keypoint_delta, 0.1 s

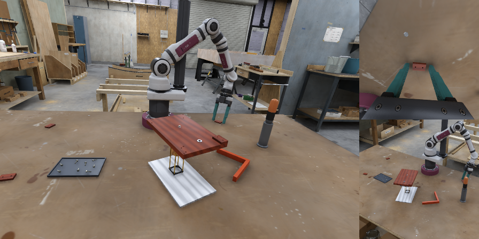R 252 393 984, -16 97 -21, 80 0 -60, 53. Camera 407, 3 38 92, 100 -7 0

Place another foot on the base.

R500500500505500496495500504
